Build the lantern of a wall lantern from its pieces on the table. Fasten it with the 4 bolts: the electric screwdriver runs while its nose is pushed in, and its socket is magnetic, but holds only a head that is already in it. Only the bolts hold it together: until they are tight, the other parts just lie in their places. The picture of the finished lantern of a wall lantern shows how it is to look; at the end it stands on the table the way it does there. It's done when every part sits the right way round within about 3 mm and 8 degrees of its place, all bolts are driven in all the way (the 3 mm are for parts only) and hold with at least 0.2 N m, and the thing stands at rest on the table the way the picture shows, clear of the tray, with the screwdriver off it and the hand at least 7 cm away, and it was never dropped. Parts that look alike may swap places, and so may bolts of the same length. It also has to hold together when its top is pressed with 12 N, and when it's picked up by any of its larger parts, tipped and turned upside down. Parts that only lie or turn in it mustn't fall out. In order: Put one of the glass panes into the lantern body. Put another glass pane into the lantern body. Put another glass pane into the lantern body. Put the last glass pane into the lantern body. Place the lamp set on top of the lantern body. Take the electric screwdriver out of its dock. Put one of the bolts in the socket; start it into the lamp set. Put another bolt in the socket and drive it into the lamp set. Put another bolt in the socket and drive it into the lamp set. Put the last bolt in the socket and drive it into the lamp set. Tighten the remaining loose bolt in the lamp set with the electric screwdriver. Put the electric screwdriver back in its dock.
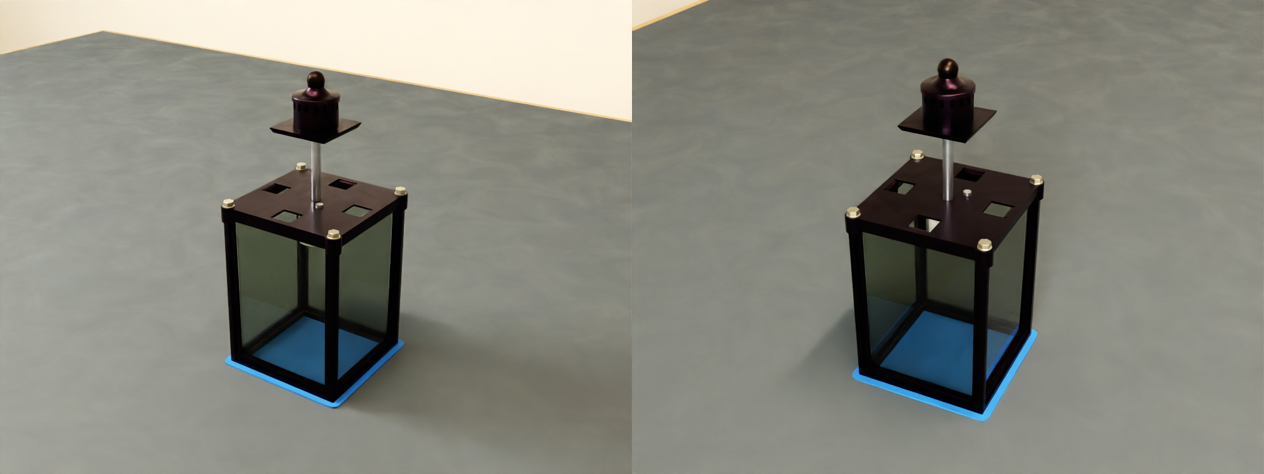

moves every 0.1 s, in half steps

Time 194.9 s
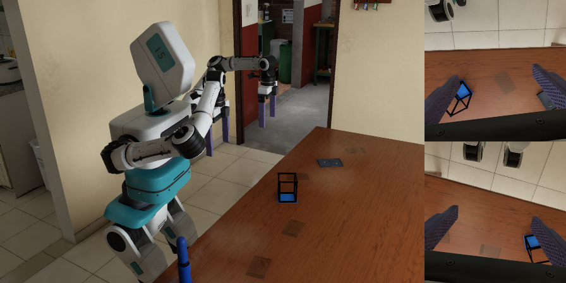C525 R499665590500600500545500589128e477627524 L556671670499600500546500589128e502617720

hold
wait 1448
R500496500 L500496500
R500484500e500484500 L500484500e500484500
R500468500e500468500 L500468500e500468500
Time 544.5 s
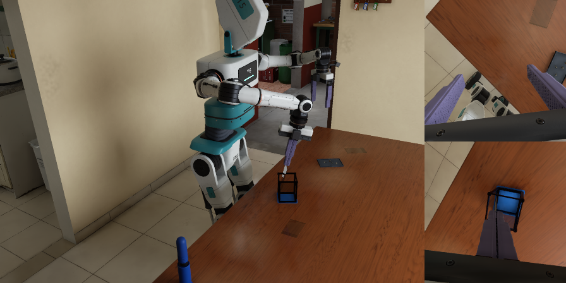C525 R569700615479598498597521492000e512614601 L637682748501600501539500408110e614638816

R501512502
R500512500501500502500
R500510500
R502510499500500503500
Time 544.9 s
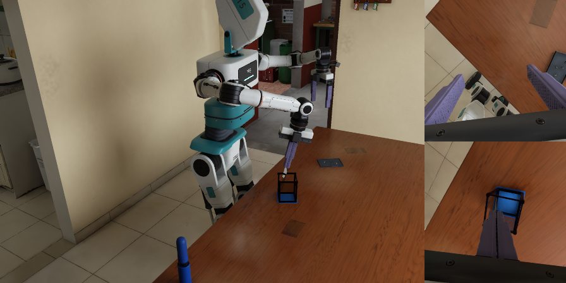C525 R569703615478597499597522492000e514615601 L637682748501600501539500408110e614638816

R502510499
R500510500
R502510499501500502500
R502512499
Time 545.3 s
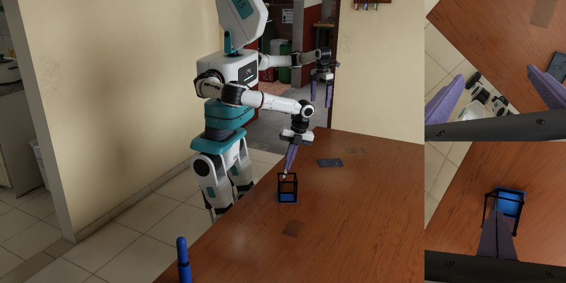C525 R570705615476597499597524492000e515616601 L637682748501600501539500408110e614638816

R503512500498500501500
R501510502498500501500
R500510500
R500510500501500502500
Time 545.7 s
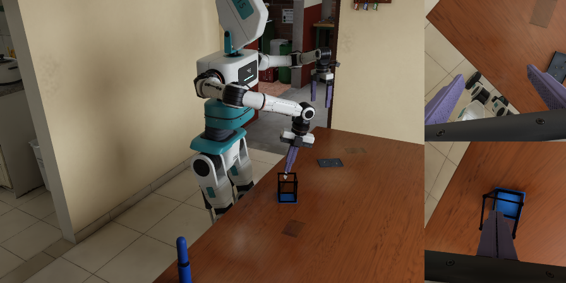C525 R570708615475597499597524491000e516617602 L637682748501600501539500408110e614638816

R502512499
R502512499500500503500
R500510500e511498505
R500510500
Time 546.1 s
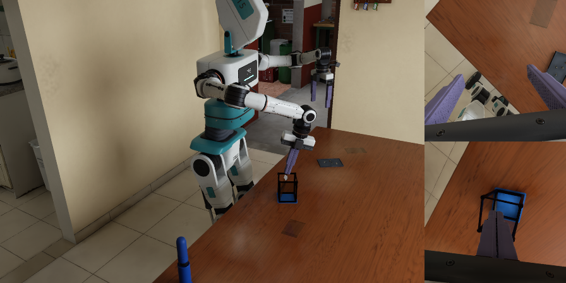C525 R570710615474596499596526492000e518618602 L637682748501600501539500408110e614638816

R500510500501500502500
R500512500
R500510500
R498510501
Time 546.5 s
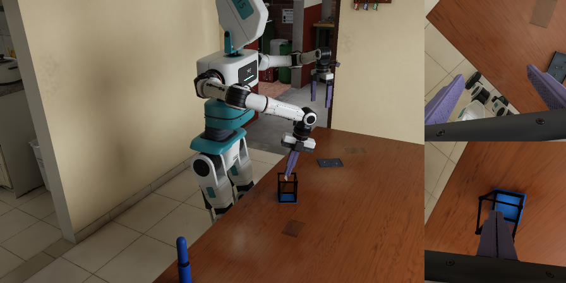C525 R570712615473596499596527492000e519619603 L637682748501600501539500408110e614638816

R496512501
R496512501
R497510500
R497506500
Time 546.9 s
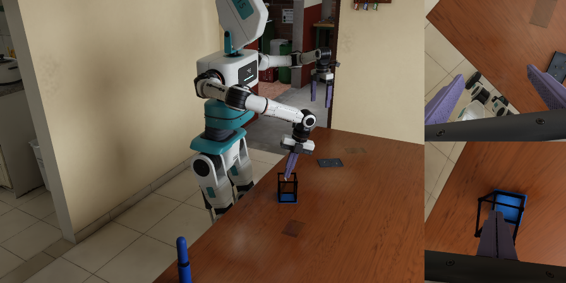C525 R570714615473596499596527492000e519620602 L637682748501600501539500408110e614638816

hold
R496506498
R498508497
R497510500
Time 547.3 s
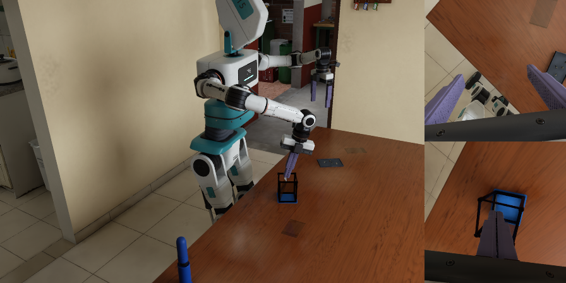C525 R570714615473596499596526492000e519620602 L637682748501600501539500408110e614638816

R497500500
hold
hold
hold
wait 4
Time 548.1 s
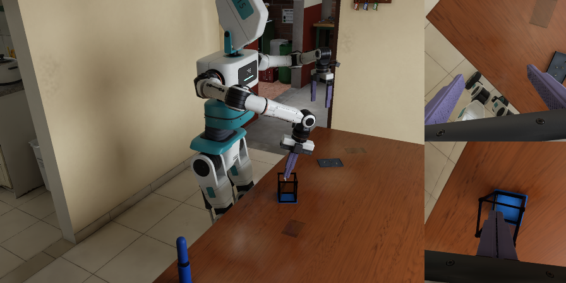C525 R569714615473596500596527492000e519620602 L637682748501600501539500408110e614638816

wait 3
R499500498498500501500
hold
R499502498
R498502497
R496502498
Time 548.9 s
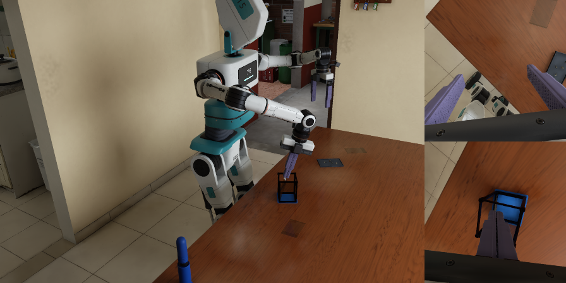C525 R569715615473596499596527492000e519620602 L637682748501600501539500408110e614638816

R496504498
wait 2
R499504498
hold
R499504498498500501500
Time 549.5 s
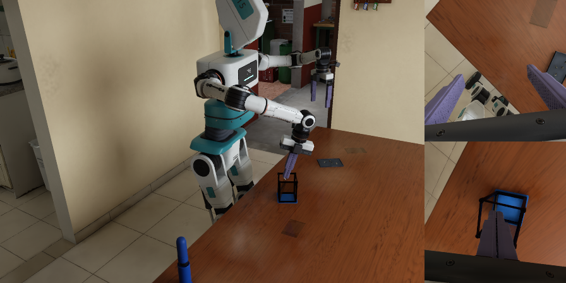C525 R569715615473596499596527491000e519621602 L637682748501600501539500408110e614638816

hold
R498504497498500501514
R498502497498500501507
hold
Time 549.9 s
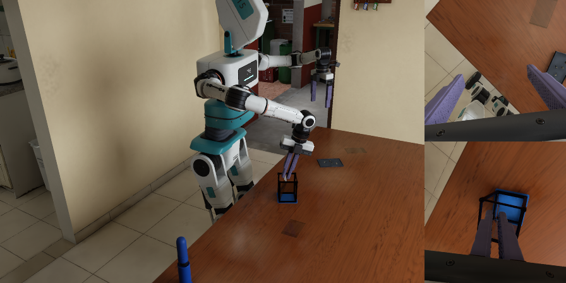C525 R569715615472596499596528491014e519621602 L637682748501600501539500408110e614638816

hold
hold
hold
R500502500500500500509
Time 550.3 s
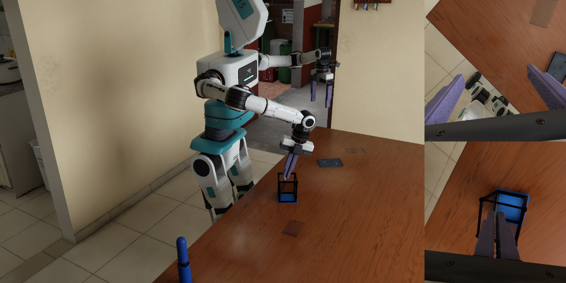C525 R568715615472596499596528491005e519621602 L637682748501600501539500408110e614638816

R500502500501500509500
R498504501502500520519
R500502503503500525500
R497498502502500523530
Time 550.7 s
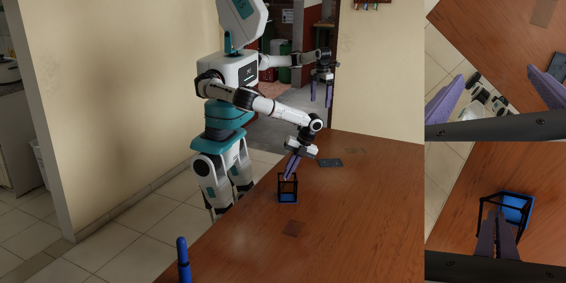C525 R568716615458591500591541492005e526623606 L637682748501600501539501408110e614638816

R491496501500500514500
R488496501
R488496501
R490494500
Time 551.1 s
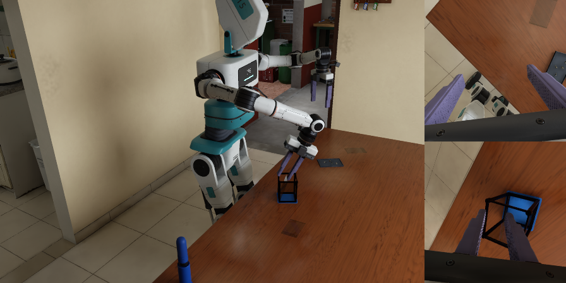C525 R566715615455589500589545492035e528624607 L637682748501600501539500408110e614638816

R483496500
R475498503
R472500502
R475500503
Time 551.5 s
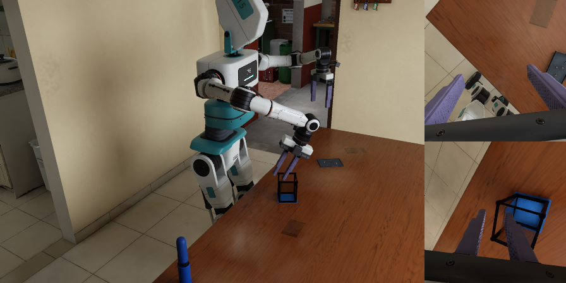C525 R561714616455589500589545492035e524622605 L637682748501600501539500408110e614638816

R482500503
R490498502
R493498500
R491500501
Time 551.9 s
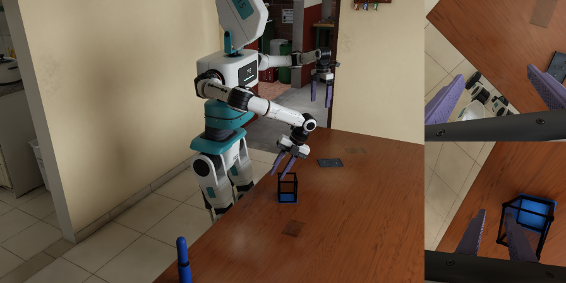C525 R558714616455589500589545492035e522622603 L637682748501600501539500408110e614638816

R493500500
hold
R497500500
R502500499
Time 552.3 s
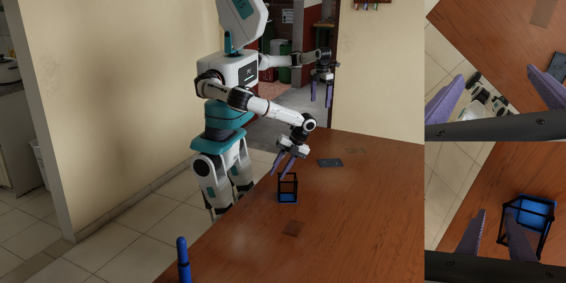C525 R558714616455589500589545492035e521622603 L637682748501600501539500408110e614638816

R506500498
R509500499
R510500500
R507500500
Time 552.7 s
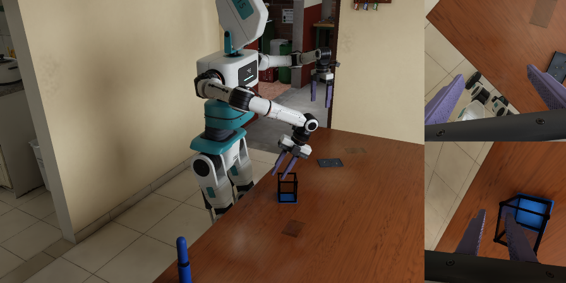C525 R560714616455589500589545492035e523622604 L637682748501600501539500408110e614638816

R504500499
hold
hold
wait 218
R507492500
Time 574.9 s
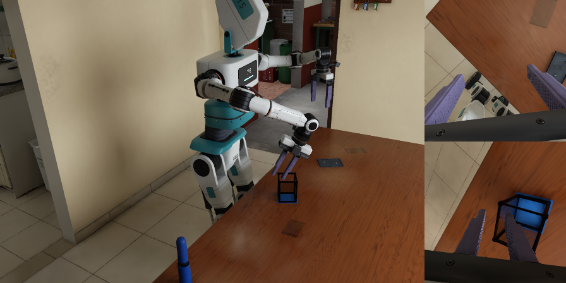C525 R561714616455589500589545492035e523622604 L637682748501600501539500408110e614638816

R513482498500500497500
R516472499500500490500
R512464499499500481500
R509452499498500472500e442460480
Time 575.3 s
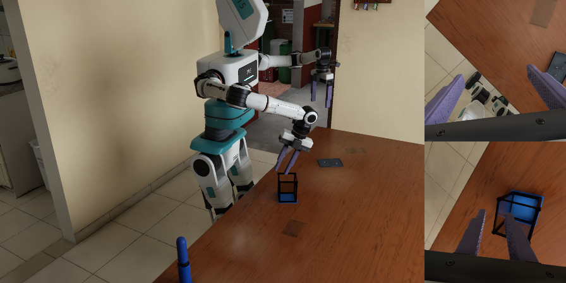C525 R564707616464593499593535491035e520619603 L637682748501600501539500408110e614638816

R509440499498500465500
R500430500499500467500
R490426500501500470500
R487432499503500476500
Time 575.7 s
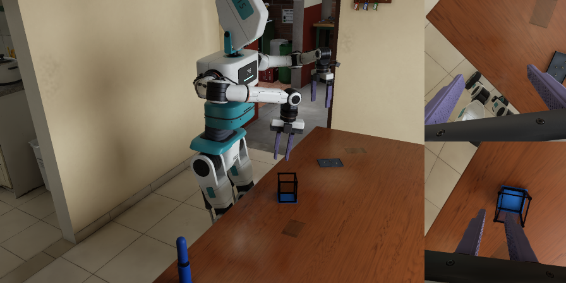C525 R563691615489599499599511491035e501611598 L637682748501600501539500408110e614638816

R488442501501500480500
R490458500501500484500
R493470500502500489500
R497484500
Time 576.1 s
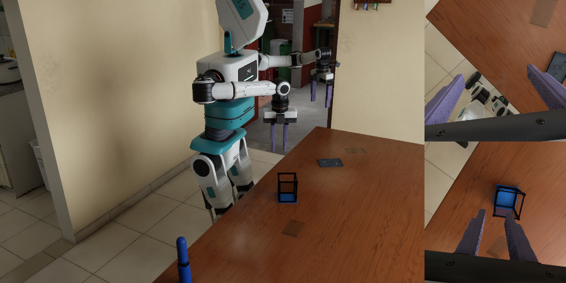C525 R561683616500600500600500492035e488611597 L636682748501600501539500408110e614638816

hold
R500500500
hold
hold
hold
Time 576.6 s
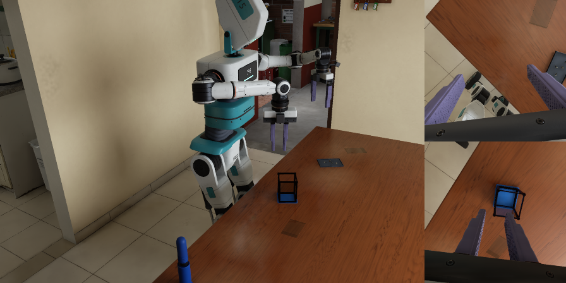C525 R561682615500600500600500491035e488610597 L637682748501600501539500408110e614638816

R499500498 L500500497 B500500494
R488500494500504500500 L502500486500504500500 B500500484
R476500490500506500500 L503500473500506500500 B500500478
R479502490500504500500 L501500477 B500500483
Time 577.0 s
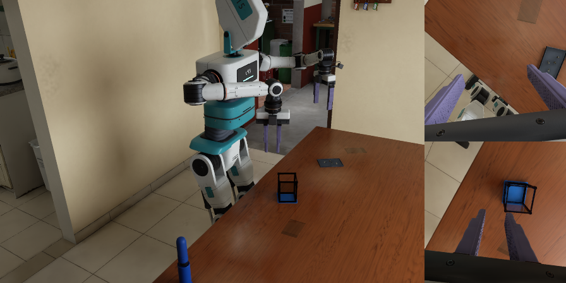C525 R552682612500600500599500484035e480611598 L637682738501600501532500405110e619639809

R500500500500500500500 L498500501
R520498508500496500500e518488502 L499500523500496500500
R524498510500494500500 L500502524500494500500
R513500505 L499500516
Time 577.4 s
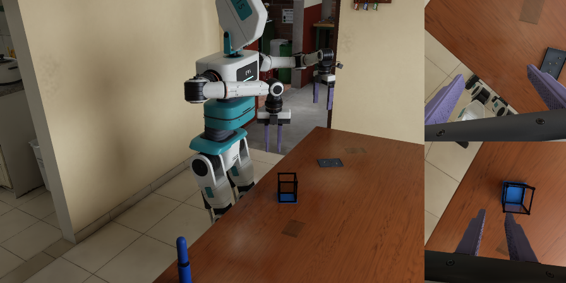C525 R555682613500600500599500486035e481610598 L637682741501600501535501406110e619639809

hold
L500500500
hold
hold
hold
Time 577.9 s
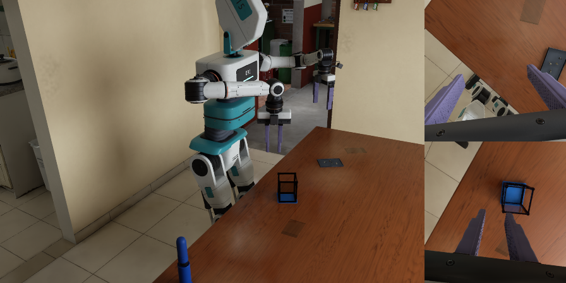C525 R555682613500600500599500486035e481610598 L637682741501600501535501406110e619639810

hold
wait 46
R500502497500502500540
R505510489499512498540
R510520476498524497540
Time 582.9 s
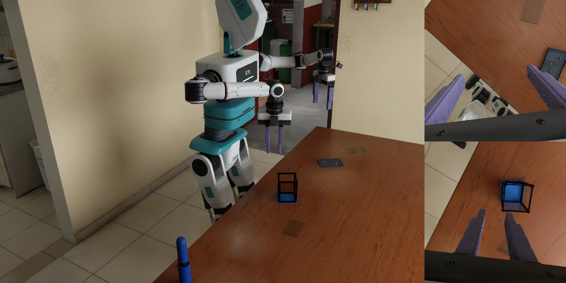C525 R556684611501600499598499480035e481610598 L637682741501600501535501406110e619639810

R515528463499536496540
R518534453498546494540
R523542442497554492526
R525546434497558492500
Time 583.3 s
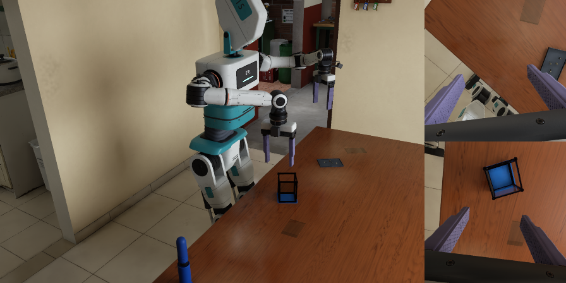C525 R560692600504600497584495446090e483613598 L637682741501600501535501406110e619639810

R525548434499562491500e513512498
R525548434500562490500
R524548432499562488500
R524548432499562488500
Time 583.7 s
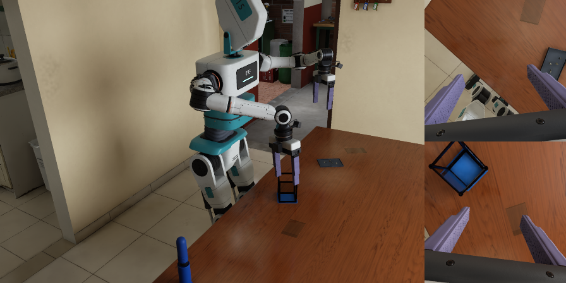C525 R565703585509599495549491413090e486617597 L637682741501600501535501406110e619639810

R525546434501562487500
R525546434504562488500
R526546433504560488500
R528548432502560486500
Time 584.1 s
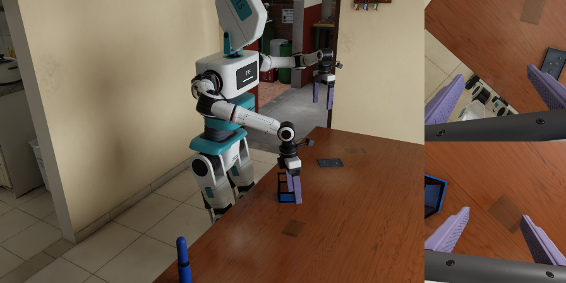C525 R571714570514599492503492400090e492622597 L637682741501600501535501406110e619639810

R529548433502560486500e539524504
R527544437504558488500
R526538446504552488500
R520532455504544488500
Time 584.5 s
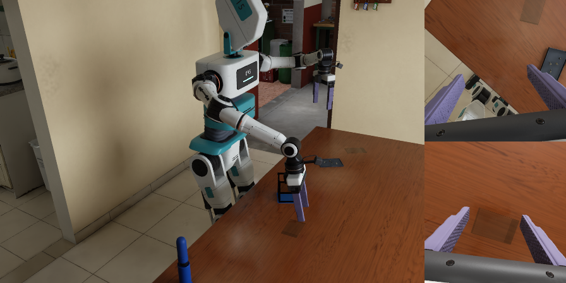C525 R576723557518598489461497408090e501629598 L637682741501600501535501406110e619639810

R515522465503532491500
R510514476503522493500
R505506487
hold
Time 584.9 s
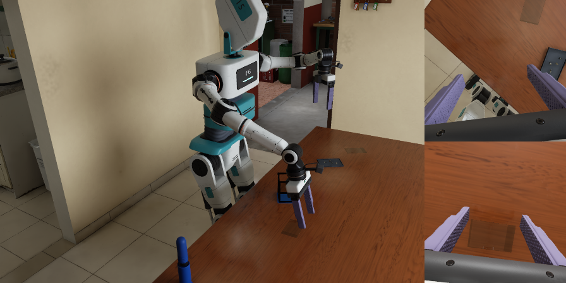C525 R578726552521597488449500414090e505633599 L637682741501600501535501406110e619639810

hold
hold
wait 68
R500504500499502498462
R500516500493502490500
